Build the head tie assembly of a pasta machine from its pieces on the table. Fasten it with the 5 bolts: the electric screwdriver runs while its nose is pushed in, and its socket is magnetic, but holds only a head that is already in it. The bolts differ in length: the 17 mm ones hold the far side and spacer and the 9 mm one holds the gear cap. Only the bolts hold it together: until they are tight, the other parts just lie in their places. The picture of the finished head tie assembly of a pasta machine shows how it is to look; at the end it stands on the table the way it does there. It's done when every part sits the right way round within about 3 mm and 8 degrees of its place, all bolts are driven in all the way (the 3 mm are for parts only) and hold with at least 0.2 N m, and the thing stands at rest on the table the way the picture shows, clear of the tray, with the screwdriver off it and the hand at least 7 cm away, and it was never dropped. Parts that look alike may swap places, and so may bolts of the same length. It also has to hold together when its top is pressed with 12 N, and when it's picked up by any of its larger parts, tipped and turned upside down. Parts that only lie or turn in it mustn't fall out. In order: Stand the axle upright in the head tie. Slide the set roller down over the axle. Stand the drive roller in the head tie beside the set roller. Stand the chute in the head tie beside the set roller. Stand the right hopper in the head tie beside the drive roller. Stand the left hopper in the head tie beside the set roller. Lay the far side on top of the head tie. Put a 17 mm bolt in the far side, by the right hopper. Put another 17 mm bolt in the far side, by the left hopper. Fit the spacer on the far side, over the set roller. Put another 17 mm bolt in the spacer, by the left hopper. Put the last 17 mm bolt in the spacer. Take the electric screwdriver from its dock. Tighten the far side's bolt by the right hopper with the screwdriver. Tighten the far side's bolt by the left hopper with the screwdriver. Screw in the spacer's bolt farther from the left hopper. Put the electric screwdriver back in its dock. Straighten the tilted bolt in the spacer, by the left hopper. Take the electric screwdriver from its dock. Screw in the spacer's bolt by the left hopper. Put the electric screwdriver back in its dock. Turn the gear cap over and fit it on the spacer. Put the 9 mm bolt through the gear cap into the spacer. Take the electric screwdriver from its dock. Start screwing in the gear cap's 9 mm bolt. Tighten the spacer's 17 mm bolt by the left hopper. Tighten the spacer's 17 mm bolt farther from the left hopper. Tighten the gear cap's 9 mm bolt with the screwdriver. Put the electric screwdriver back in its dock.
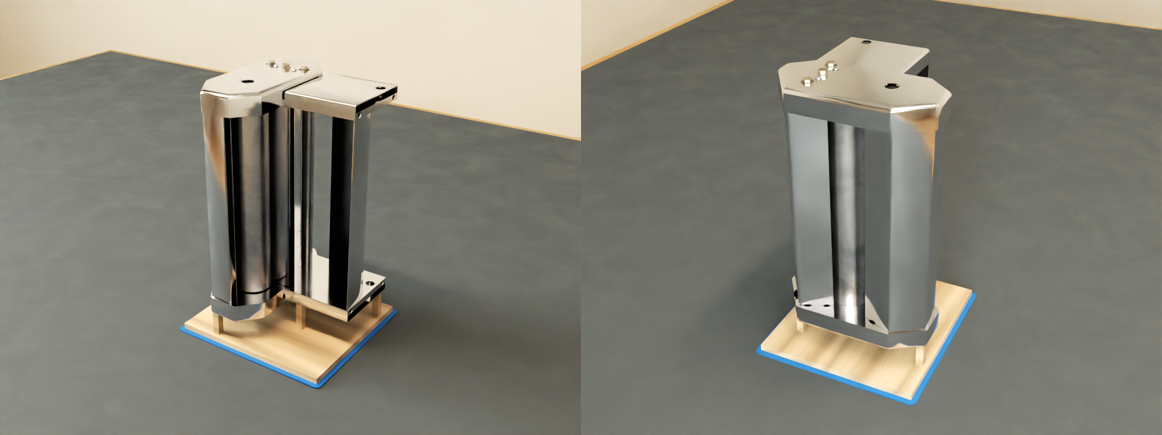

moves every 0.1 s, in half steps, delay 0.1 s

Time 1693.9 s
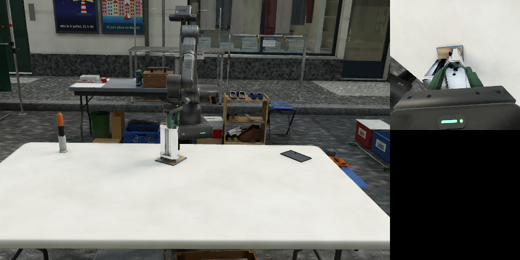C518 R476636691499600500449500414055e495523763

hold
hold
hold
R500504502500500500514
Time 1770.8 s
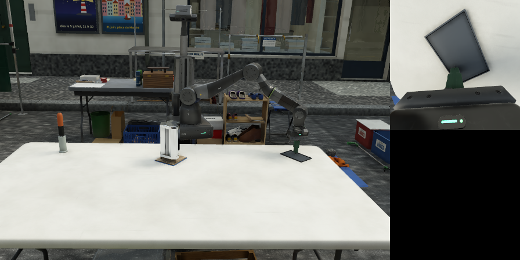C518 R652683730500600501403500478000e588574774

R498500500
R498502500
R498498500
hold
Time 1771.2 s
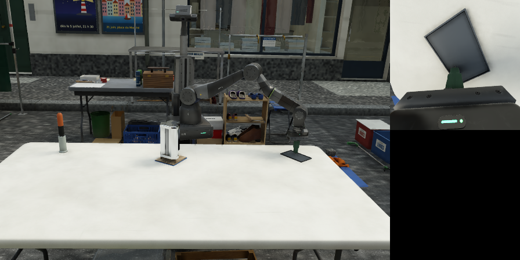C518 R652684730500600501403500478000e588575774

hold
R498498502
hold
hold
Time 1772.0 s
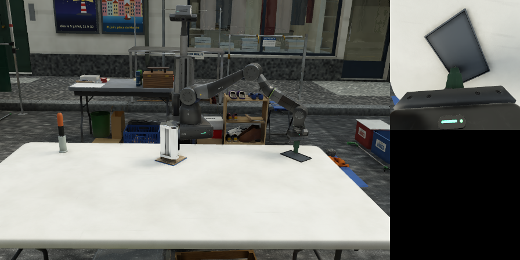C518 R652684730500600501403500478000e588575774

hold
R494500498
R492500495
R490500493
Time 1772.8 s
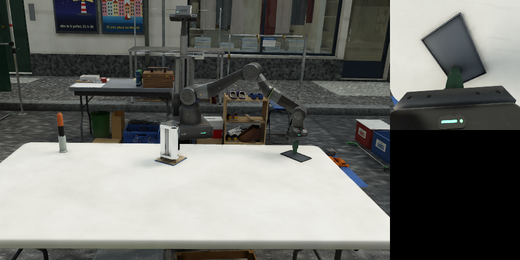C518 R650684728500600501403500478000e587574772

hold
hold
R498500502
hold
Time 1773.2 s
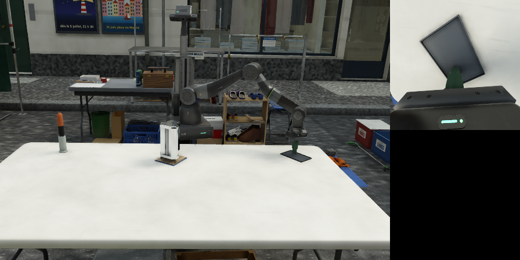C518 R649684727500600501403500478000e587574772

hold
hold
hold
hold
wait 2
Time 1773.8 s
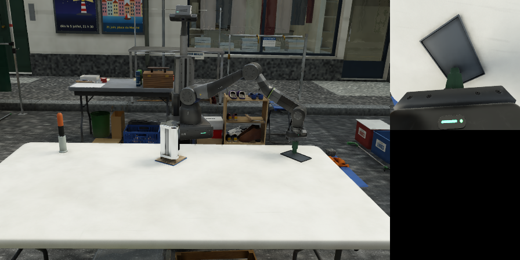C518 R649684727500600501403500478000e587574772

hold
hold
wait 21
R498492502500500500540
R498478502500500500540
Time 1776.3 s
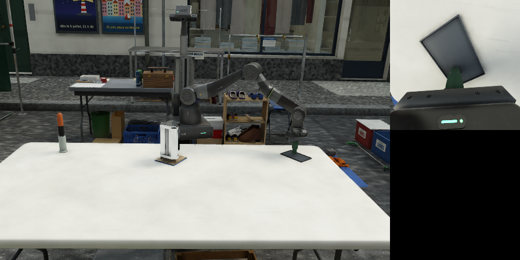C518 R649684727500600501403500478000e586573772

R498464504496500498540
R497458510490500499538
R495468512488500499500
R497492508492500499500
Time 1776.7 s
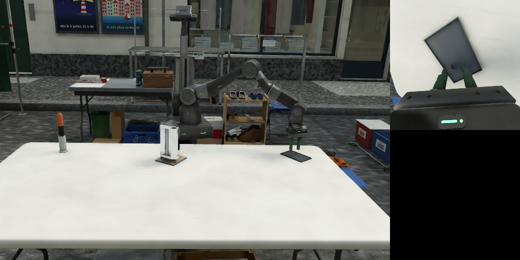C518 R649677729501600496403500478042e584567776

R498506504496500498500
R498506502
hold
hold
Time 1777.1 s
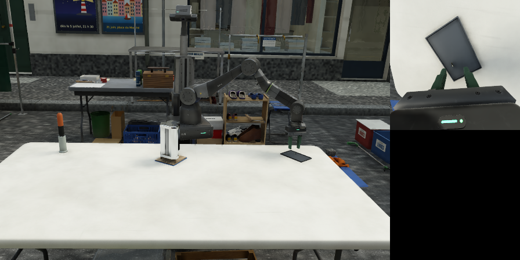C518 R649677729501600494402500478042e584567776

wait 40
R498494502500496500500
R498490502500492500500
R500488502500488500500
R500490502500484500500
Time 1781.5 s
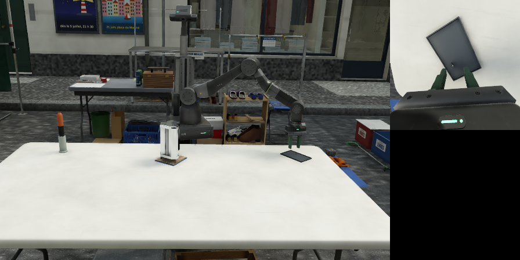C518 R649676729501600494403500474042e584566776

R502492504500480500500
R502492504500476500500
R500494504500476500500
R500496504500480500500
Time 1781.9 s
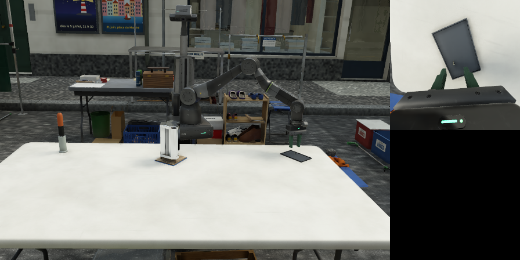C518 R650675730502600494408500461042e584566777

R500502504500484498500
R500510502500490498500
R498512502500496500500
hold
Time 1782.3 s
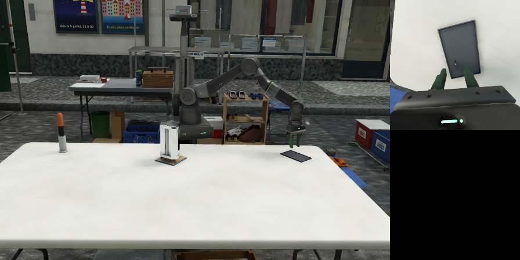C518 R650676730504600495413500450042e584566777

hold
hold
R498498500
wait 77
R498498500500500500471
R496500500
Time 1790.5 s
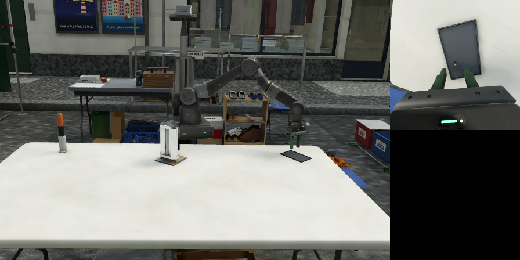C518 R650677730503600495414500450042e584567776

R496506500500502500500
R496508500
R498510500
R498508502
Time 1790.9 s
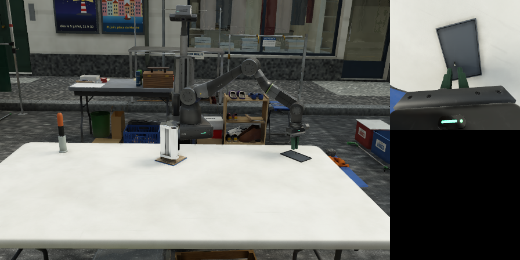C518 R650679730503600495413500451013e585567776

R498508502
R498508502
R498508500
R498508500
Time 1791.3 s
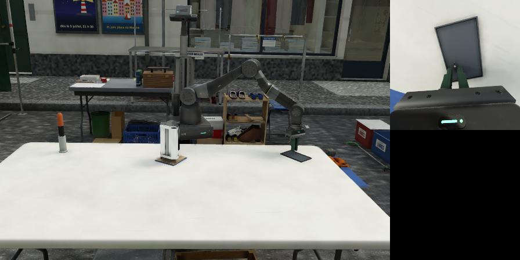C518 R650681730503600495413500451013e586569776

R498508500
R498508502
R498508502
R498506502
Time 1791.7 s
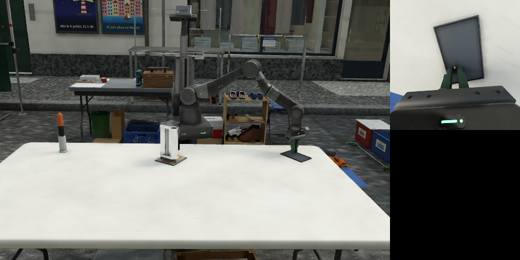C518 R650683730503600495413500451013e586570776

R498504500
hold
R498500500
R498500502
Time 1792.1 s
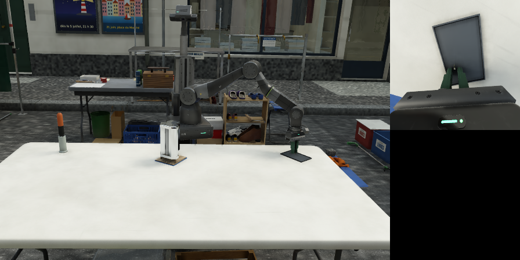C518 R650685730503600495413500451013e586571775

R498502502
R498502502
R498502500
hold
R498498500
hold
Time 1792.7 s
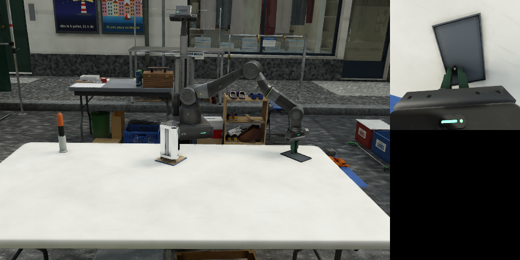C518 R650685730503600495413500451013e587571775

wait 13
R498498502498496498500
R498498502498496498487
hold
hold
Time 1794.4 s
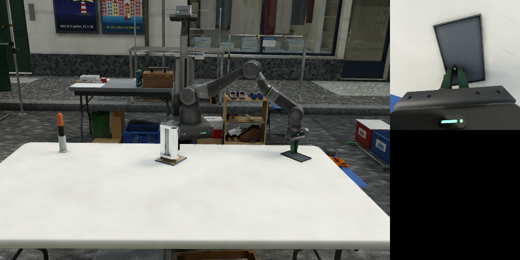C518 R650685730504600494414500449013e586571776

hold
hold
hold
hold
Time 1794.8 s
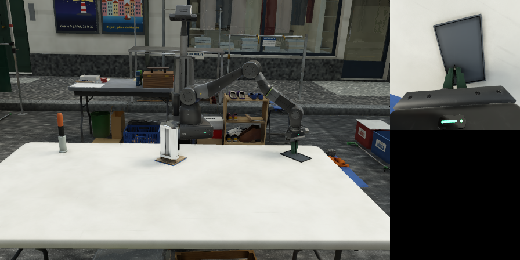C518 R650685730504600494414500449006e586571776

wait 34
R498494502
R498484502
R498474500
R498468500
R498472500
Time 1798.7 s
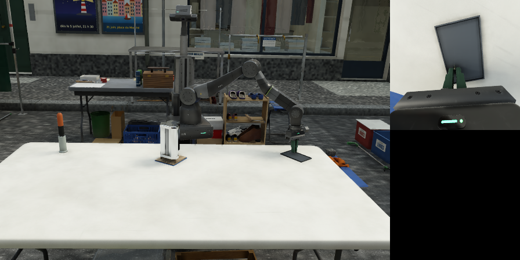C518 R650682730504600494414500449006e585568776

R498484502
R498494502
hold
R498498500
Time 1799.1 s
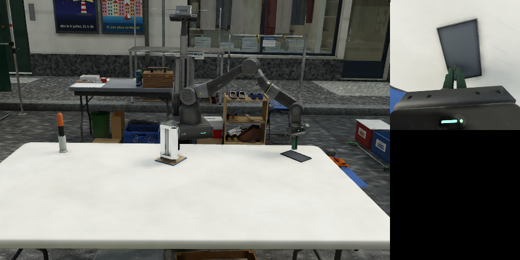C518 R650679730504600494414500449006e585567776

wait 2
B500499500
B498491500
B495479500
B492466500
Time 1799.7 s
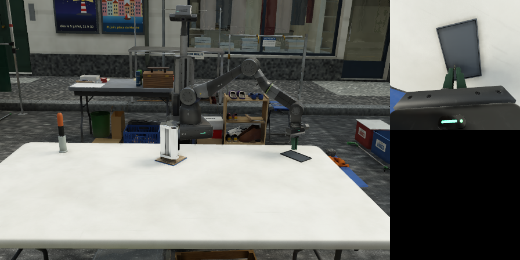C518 R648679730503600494414500449006e580567776

B490455500
B488447500
B486442500
B486439500
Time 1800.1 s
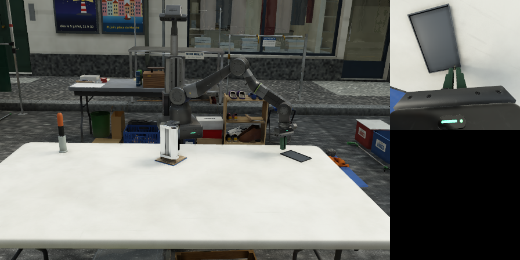C518 R626679729504600494414500449006e558567776

B486440500
B487444500
B489450500
B491459500
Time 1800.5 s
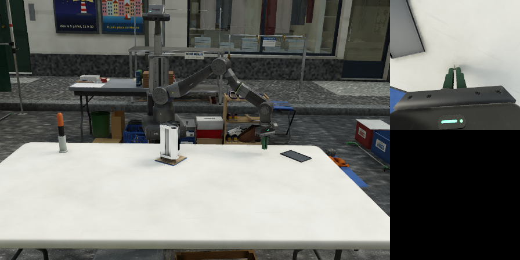C518 R603679729504600494414500449006e538567775

B493471500
B496484500
hold
hold
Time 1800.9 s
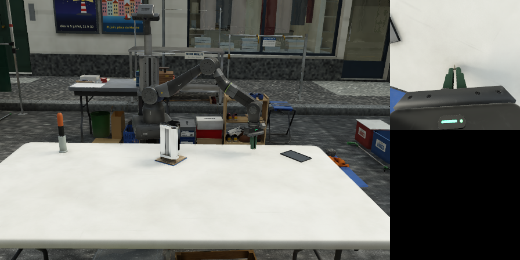C518 R589679728504600494414500449006e524567774

hold
hold
hold
hold
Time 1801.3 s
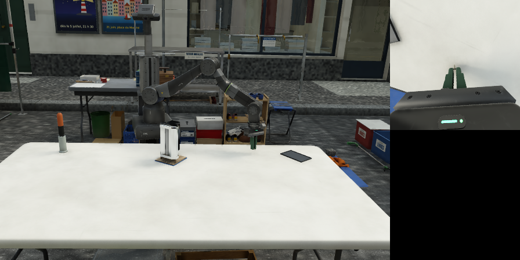C518 R590679728504600494414500449006e524567774

hold
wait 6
R494496500500498502500
R488494501500494506500
R480488501501488510500
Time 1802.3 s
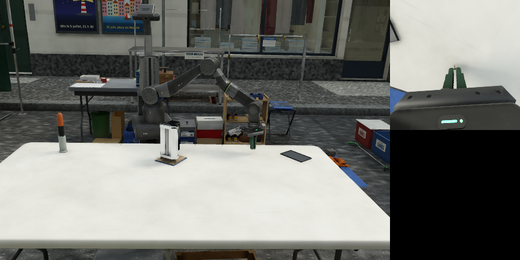C518 R589679728503600494415499448006e524567774

R468484500503482514500
R456478499503480518500
R446470497501478520500
R436464496501474522500
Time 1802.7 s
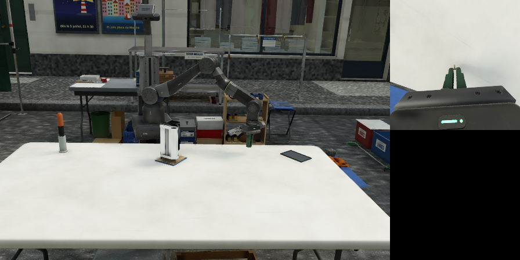C518 R582675728492600496423491437006e523566774

R430460496504472524500
R426458497504472526500
R424456495504474526500
R423456493502474526500
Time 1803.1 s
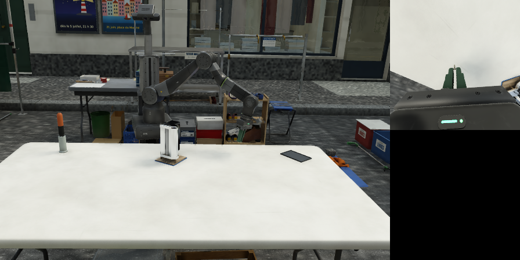C518 R567667727476597495440481422006e519559774

R422456495502472526500
R420456495504472524500
R419456493504472524500
R419456491502472526500
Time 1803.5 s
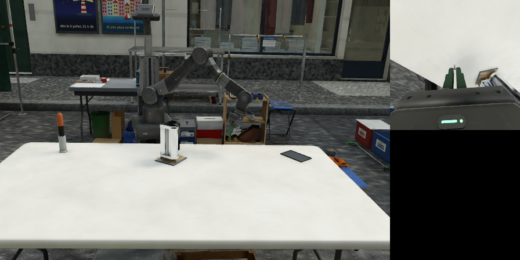C518 R548656725459591489465474410006e511549776

R419454491502472526500
R419454491504474524500
R419456491504474524500
R419458491502472524500
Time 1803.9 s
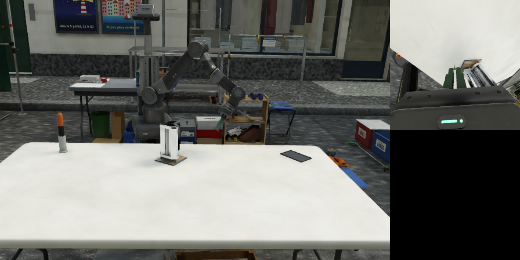C518 R532648723448583483486472405006e506544777

R419458491502472524500
R419458489502472526500
R421458487502472526500
R421460487504474524500
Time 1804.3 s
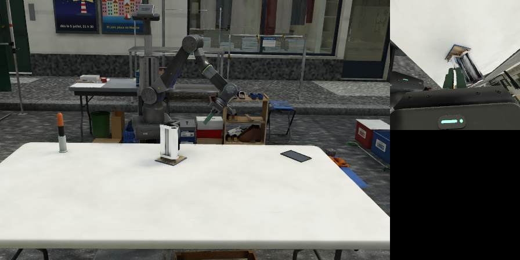C518 R515639720438573472512473404006e498536779

R421460487504474524500
R423462487502472524500
R425466487502472524500
R427468485504472524500
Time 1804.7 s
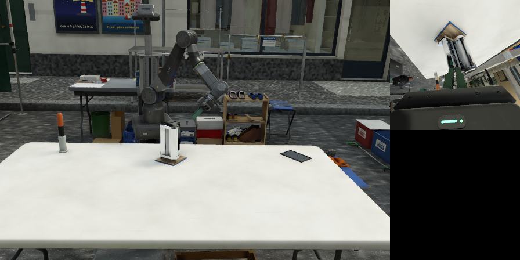C518 R497630717433561458538481410006e487529781

R431472482504472524500
R433476482502474524500
R437482482502474524500
R445490482501476522500
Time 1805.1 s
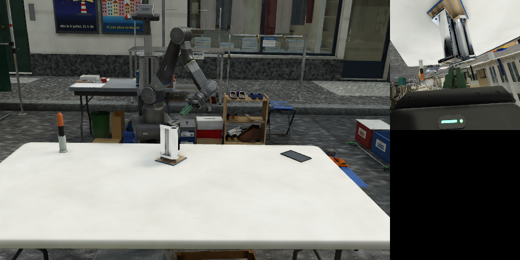C518 R484626713432552447556490418006e482525782

R455498481501478518500
R465506480501484514500
R475514482501490508500
R483516485500496504500
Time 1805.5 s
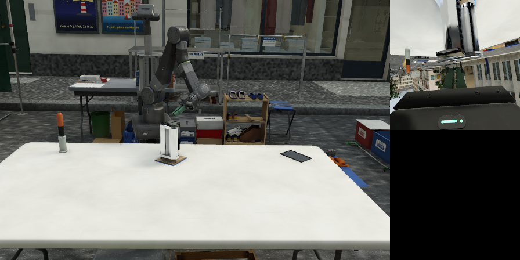C518 R475626709435544438568499427006e478524780

R492508493500498502500
R496500498
hold
hold
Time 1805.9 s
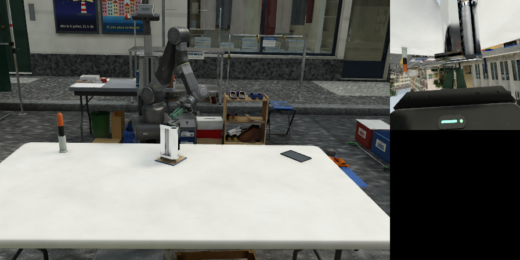C518 R474628707435543437569500428006e478525777

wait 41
R494500494
R485498485
R474498476498500502500
R468498470494500506500
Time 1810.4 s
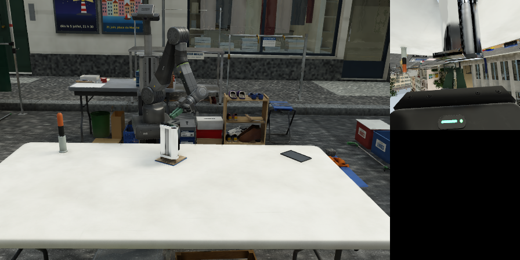C518 R472627705435543437569500428006e477525776

R468500470493502508500
R470500472493502508500
R477504477494500506500
R485510485496500504500
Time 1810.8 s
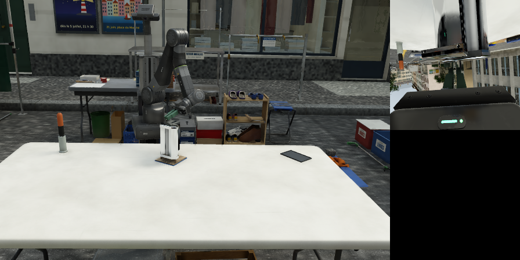C518 R465628698432536436568500427006e477527770

R492510495
hold
hold
hold
hold
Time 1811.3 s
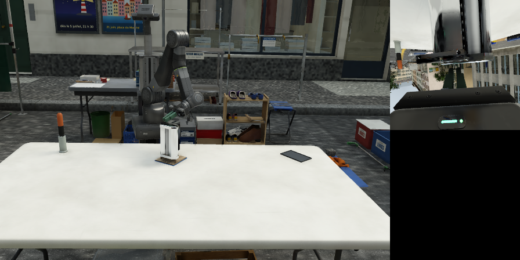C518 R464629697431534436568501427006e477529767

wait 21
R498500500
R498502500
hold
R498502502
R498504502
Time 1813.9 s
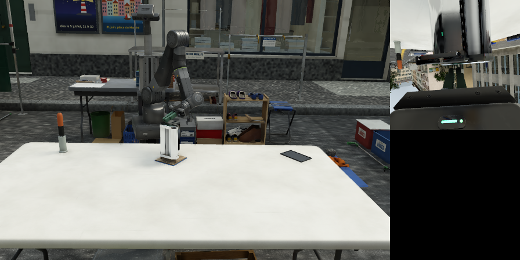C518 R464630697431534436568501427006e478529766

R498504502
R498498502
hold
hold
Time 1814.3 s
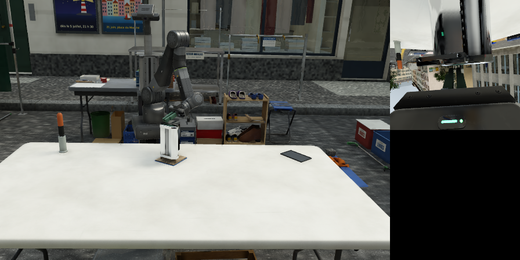C518 R464630697431534436568501427006e478530766

R498500500
hold
hold
hold
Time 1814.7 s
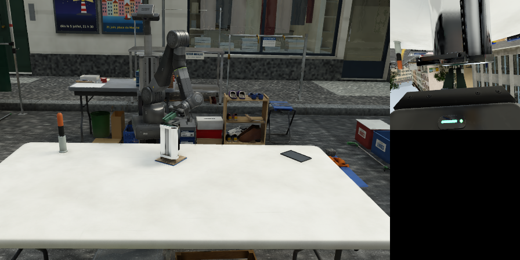C518 R464630697431534436568501427006e478530766

hold
hold
hold
hold
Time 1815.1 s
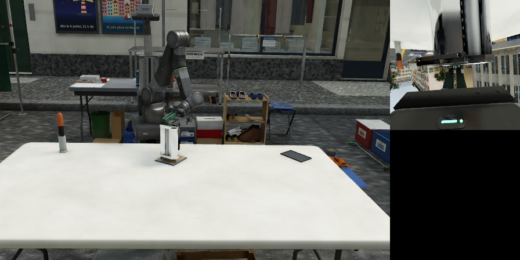C518 R464630697431534436568501427006e478530766

hold
hold
hold
hold
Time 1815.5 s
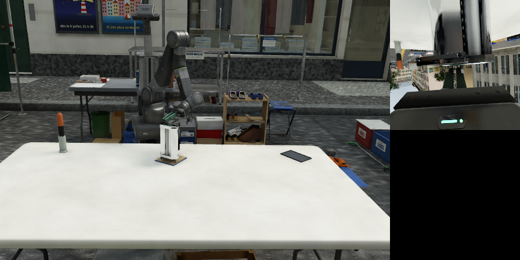C518 R464630697431534436568501427006e478530766

hold
hold
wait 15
R500500502
hold
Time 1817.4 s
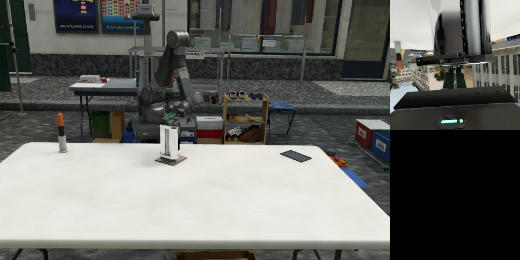C518 R464630697431534436568501427006e478530766

R500500502
R500500502
R500502504
hold
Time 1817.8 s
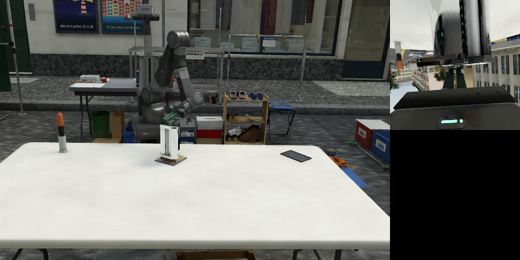C518 R464630697431534436568501427006e478530766

R498500502
R496500502
hold
R496502500
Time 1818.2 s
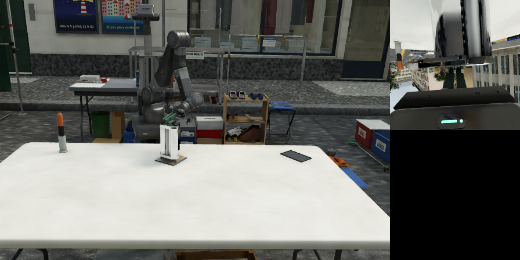C518 R464631697431534436568501427006e478530766

hold
R498500498
R500500498
R500502500
